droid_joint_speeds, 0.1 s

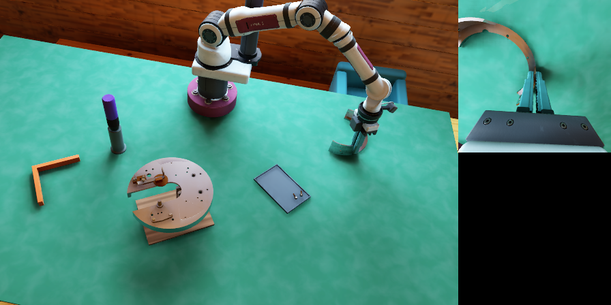R joints -76 56 75 -18 55 126, 132 488 28, 4 2 -100, 89 44 5, 4. Camera 1067 175 1042, -63 -6 -77, -18 98 7

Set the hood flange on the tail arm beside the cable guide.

[0.00, -0.13, 0.01, -0.04, 0.14, -0.05, 1.00]
